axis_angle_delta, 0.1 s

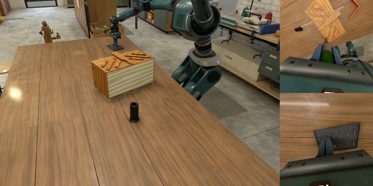R 525 -389 789, 0 0 -100, 49 -87 0, 2. L 411 260 1214, 0 0 -100, -34 -94 0, 31. Base. Camera 506 1301 1373, -9 -84 -53, -99 11 0

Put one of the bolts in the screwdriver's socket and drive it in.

right position: -0.5 1.7 2.4; rotation: 0.83 -0.09 0.55 1.8; gripper: 0.0
left position: 0.2 -3.0 -0.5; rotation: 0.86 0.42 -0.30 0.1; gripper: 0.1
